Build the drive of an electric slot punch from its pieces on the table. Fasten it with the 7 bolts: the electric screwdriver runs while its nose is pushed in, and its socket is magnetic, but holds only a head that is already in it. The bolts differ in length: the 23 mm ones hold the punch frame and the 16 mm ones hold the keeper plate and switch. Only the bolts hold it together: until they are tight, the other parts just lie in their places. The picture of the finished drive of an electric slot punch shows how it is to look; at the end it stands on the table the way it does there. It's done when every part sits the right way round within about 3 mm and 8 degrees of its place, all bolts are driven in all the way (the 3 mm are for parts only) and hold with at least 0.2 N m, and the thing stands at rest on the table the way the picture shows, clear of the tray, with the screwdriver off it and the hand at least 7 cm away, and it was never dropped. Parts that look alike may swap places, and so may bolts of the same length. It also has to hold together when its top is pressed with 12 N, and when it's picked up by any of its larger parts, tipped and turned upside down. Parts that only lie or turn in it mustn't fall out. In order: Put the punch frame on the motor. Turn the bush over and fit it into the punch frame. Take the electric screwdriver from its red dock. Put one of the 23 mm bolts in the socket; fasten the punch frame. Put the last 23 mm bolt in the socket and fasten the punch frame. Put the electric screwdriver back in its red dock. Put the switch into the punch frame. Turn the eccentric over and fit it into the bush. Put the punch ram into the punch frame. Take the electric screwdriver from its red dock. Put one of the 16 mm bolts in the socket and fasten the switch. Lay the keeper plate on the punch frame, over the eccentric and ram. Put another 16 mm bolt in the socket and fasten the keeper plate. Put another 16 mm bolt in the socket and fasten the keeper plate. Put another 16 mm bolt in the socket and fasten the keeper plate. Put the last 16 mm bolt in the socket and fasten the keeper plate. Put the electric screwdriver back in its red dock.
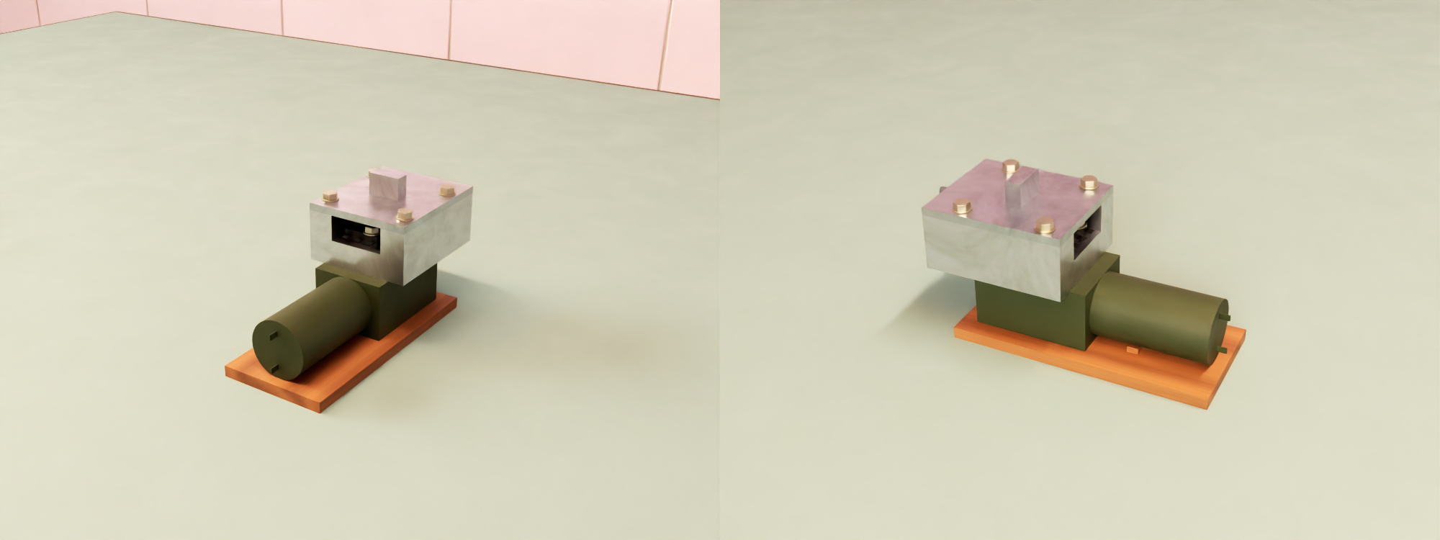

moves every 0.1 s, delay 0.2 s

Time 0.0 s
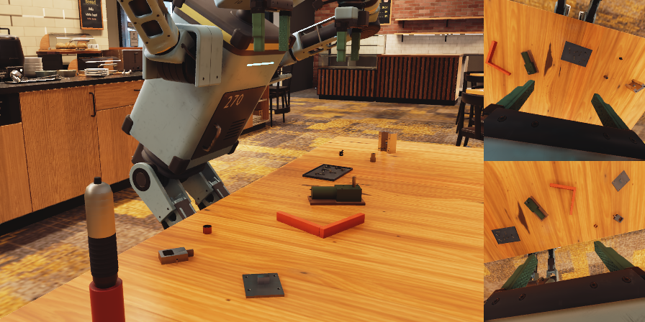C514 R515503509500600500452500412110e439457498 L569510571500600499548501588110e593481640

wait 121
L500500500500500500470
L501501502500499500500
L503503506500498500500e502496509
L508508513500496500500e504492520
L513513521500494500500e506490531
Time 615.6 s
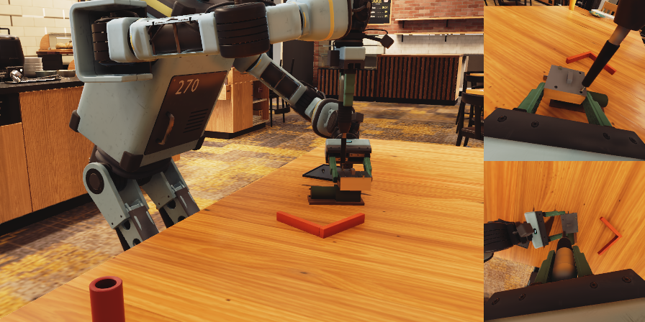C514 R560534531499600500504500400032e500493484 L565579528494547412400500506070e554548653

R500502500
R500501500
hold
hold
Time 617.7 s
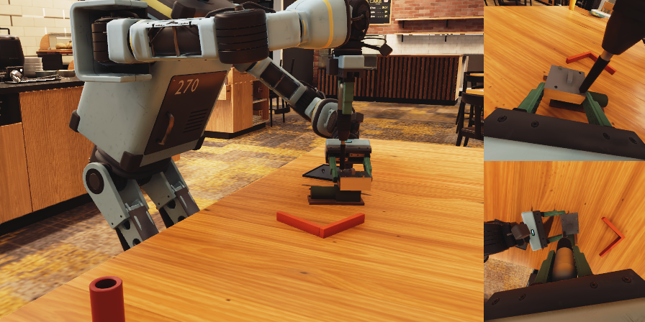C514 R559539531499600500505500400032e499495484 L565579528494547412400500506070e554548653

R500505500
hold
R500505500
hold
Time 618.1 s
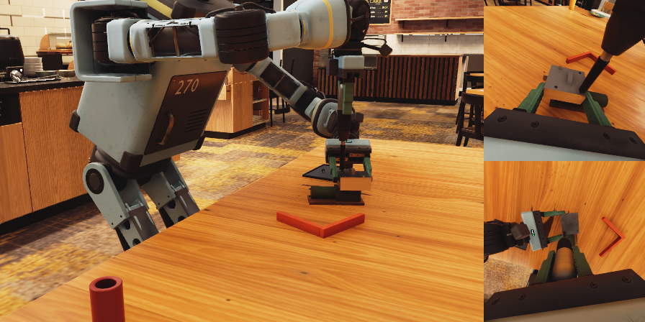C514 R559539531499600500505500400032e499495484 L565579528494547412400500506070e554548653

R500505500
hold
R500505500
hold
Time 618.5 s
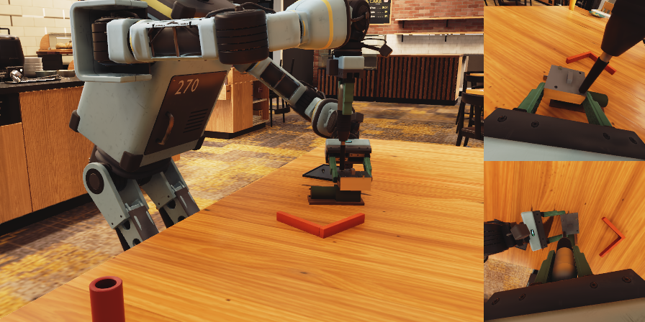C514 R559539531499600500505500400032e499496484 L565579528494547412400500506070e554548653

R500505500
R500506500
hold
hold
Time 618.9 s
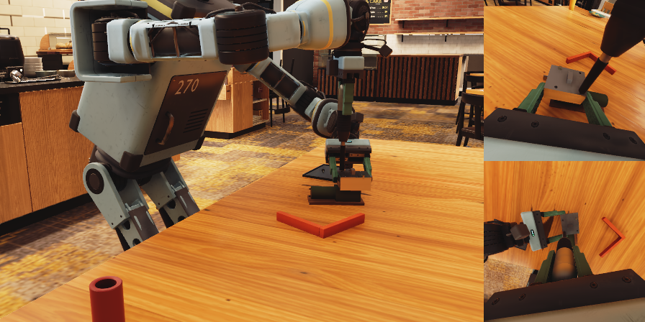C514 R559539531499600500505500400032e499496484 L565579528494547412400500506070e554548653

hold
hold
hold
R500505500
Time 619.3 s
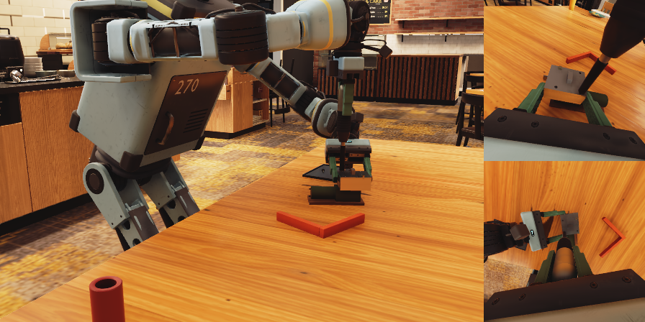C514 R559539531499600500505500400032e499496484 L565579528494547412400500506070e554548653

hold
R500505500
hold
R500505500
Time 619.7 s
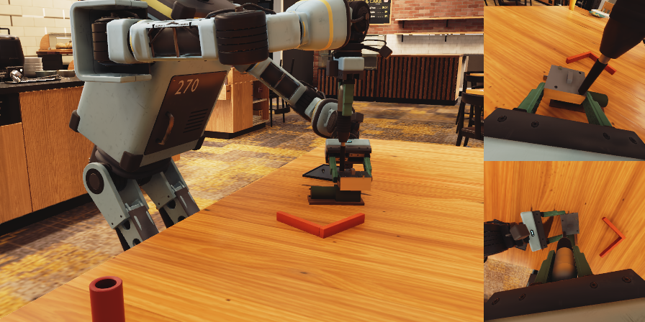C514 R559539531499600500505500400032e499496484 L565579528494547412400500506070e554548653

hold
R500505500
hold
R500506500
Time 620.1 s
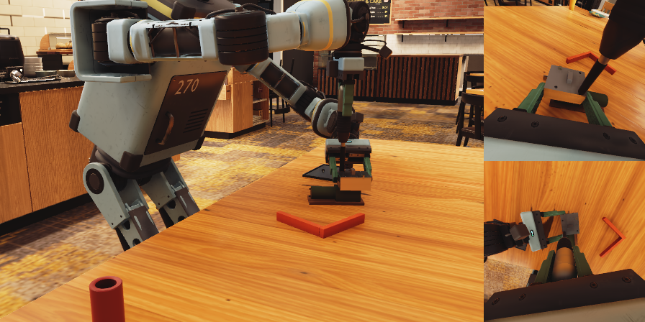C514 R559540531499600500505500400032e499496484 L565579528494547412400500506070e554548653

hold
hold
R500504500
hold
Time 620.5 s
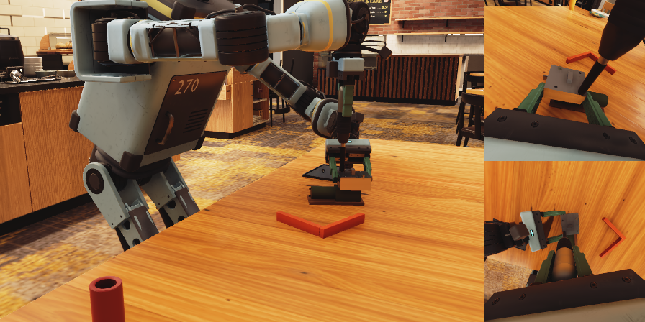C514 R559540531499600500505500400032e499496484 L565579528494547412400500506070e554548653

R500505500500501500500
hold
hold
hold
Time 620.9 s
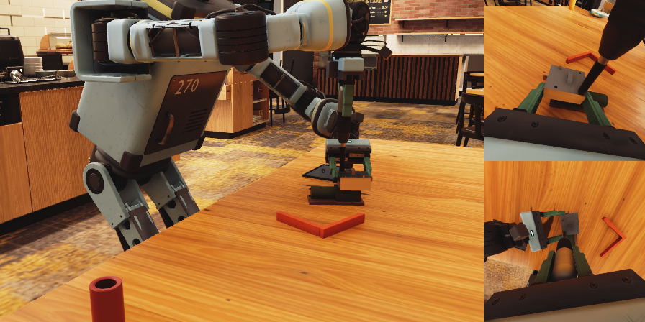C514 R559540531499600500504500400032e499496484 L565579528494547412400500506070e554548653

R500506500
hold
R500505500
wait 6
R500506500
hold
R500505500
hold
hold
hold
hold
hold
R500506499
hold
R500505500
hold
hold
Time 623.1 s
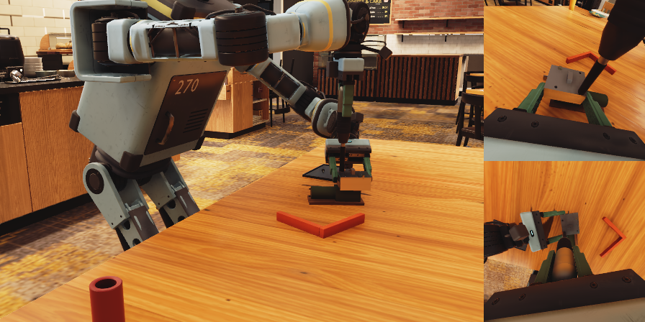C514 R559540531499600500504500400032e499496484 L565579528495547412400500506070e554548653

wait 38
R500504499
R499502499
R499499499
R499495499
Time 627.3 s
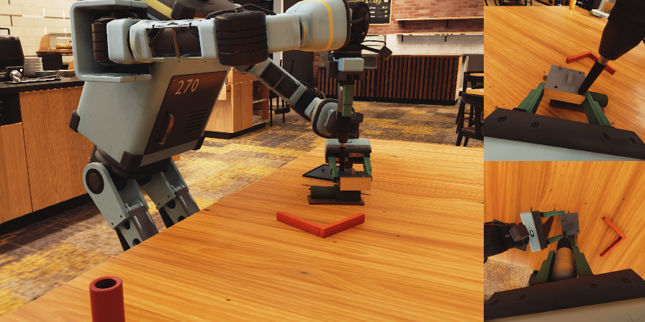C514 R559540531500600500504500400032e499496484 L565579528495547412400500506070e554548653

R500490499
R501481501 L500500500500500500520
R503473505 L500500501
R506470509 L500498505
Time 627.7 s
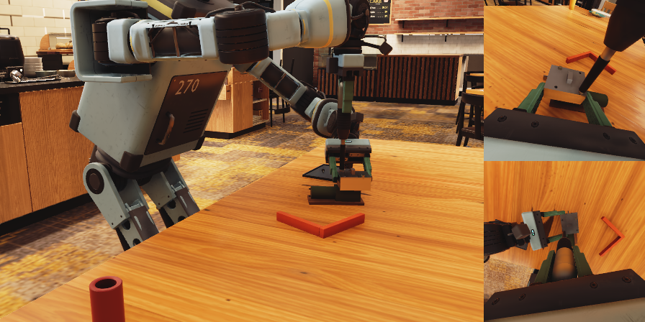C514 R559535531499600500504500400032e500494485 L565579528494547412400500506075e554548653

R511468515e508474520 L500494513
R514469518e508469525 L500492520501501498500
R512473517 L499492525502503495500
R509479513 L499493525504507488460
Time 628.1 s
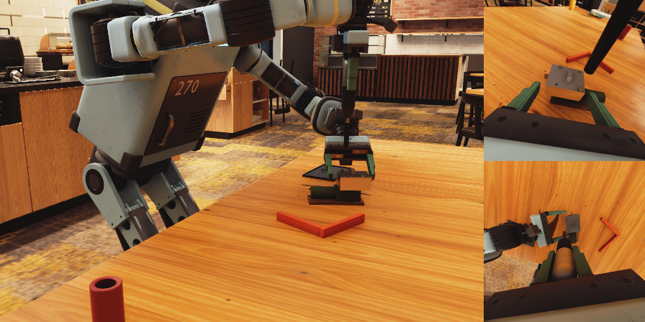C514 R564522537499600500504500400032e503484493 L565577533495548412400501507090e555546658

R505490507 L497500522508513479460
R503493502 L497499518510519471460
R501497500 L495501518511522469460
L495501518511523470467
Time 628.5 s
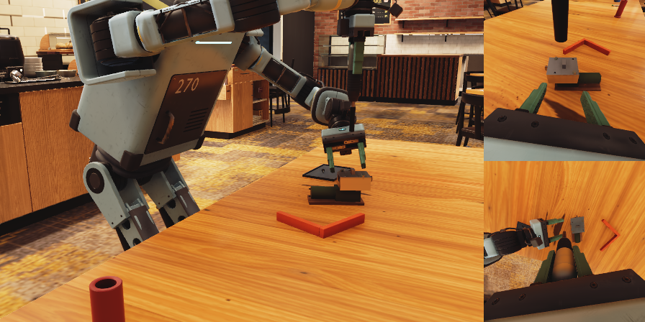C514 R567516540499600500504500400032e505480499 L565575543495558418408529526051e557539665

L495502519511525472500
L495503520512526473500
R500499500 L495503520512527474500e510480502
L496503519512529475500
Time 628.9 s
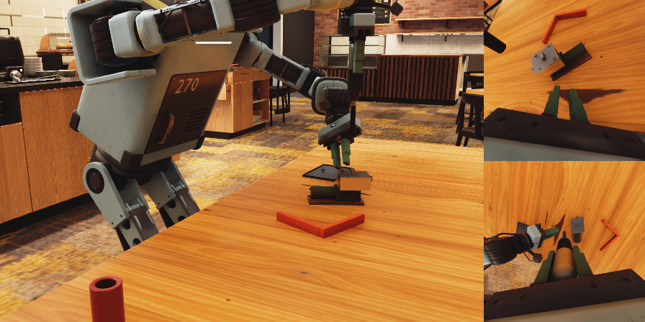C514 R567516540499600500504500400032e505480499 L563576552496572431445556562018e560531667

L496502519512530477500
L497502519512531478500
L498503519512532480500
L498502519512533481500
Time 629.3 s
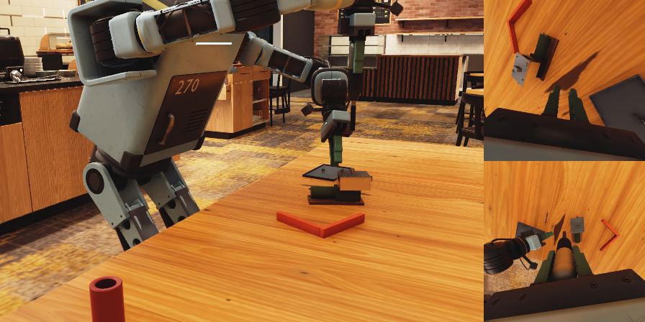C514 R567516540499600500504500400032e505480499 L561577559497583444493555583018e563525667

L498502519512534483500e506485497
L497502520512534485500
L496501520512535486500
L496501520512536488500
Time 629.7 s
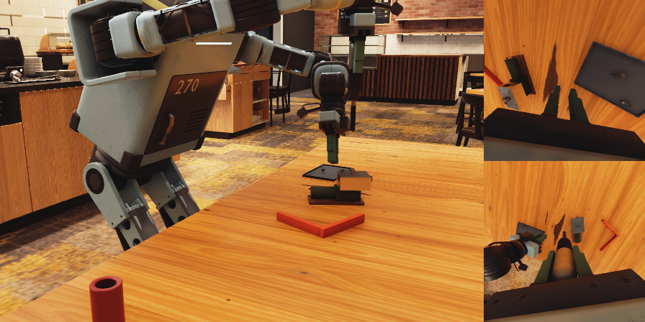C514 R567516540499600500504500400032e505480499 L560578569498593464555531577018e566518666

L497501520512537490500e505488494
L497501520512537491500
L497501519512537493500
L497501518512534495500
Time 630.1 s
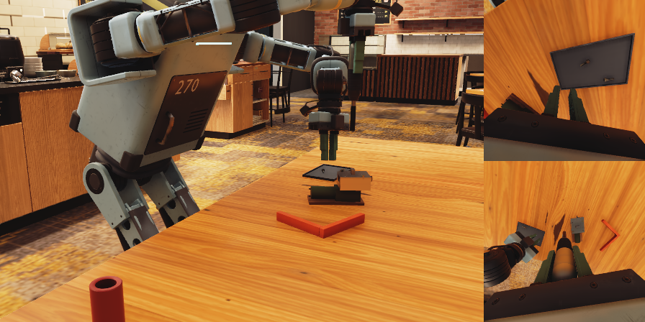C514 R567516540499600500504500400032e505480499 L559579578499598482592508538018e568513664

L498500516511530497500
L498500512508523498500e503493494
L499500507505514499500
L499499504503507500500
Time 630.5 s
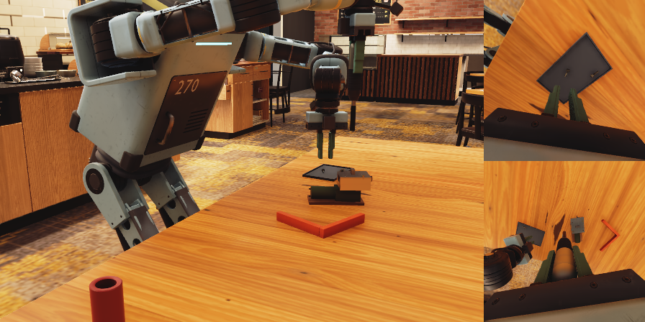C514 R567516540499600500504500400032e505480499 L558579585500600497600500498018e569511662

hold
hold
hold
hold
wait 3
